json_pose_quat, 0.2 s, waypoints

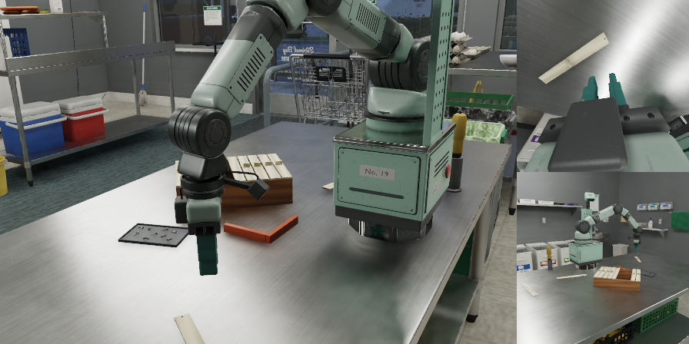R 136 537 116, 1 -1 -100, 57 -82 1, 24. Camera -332 1118 513, 51 -80 -31, -85 -53 -3
{"arm": {"position": [0.136, 0.537, 0.116], "rotation": [0.006, 0.954, 0.301, 0.001], "gripper": 0.024}}

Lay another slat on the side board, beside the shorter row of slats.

{"arm": {"position": [0.113, 0.580, 0.101], "rotation": [0.002, 0.922, 0.387, 0.002]}}
